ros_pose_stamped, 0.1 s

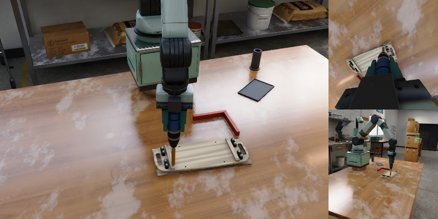R 492 -117 950, 2 0 -100, -33 -94 0, 36. Camera 1178 -361 1541, -77 24 -59, 30 95 0
pose: {position: {x: 0.4920, y: -0.1168, z: 0.9498}, orientation: {x: -0.986, y: 0.169, z: -0.009, w: 0.000}}
gripper: {position: 0.0362}

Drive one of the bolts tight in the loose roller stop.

pose: {position: {x: 0.4920, y: -0.1169, z: 0.9498}, orientation: {x: -0.986, y: 0.169, z: -0.009, w: 0.000}}
gripper: {position: 0.0268}
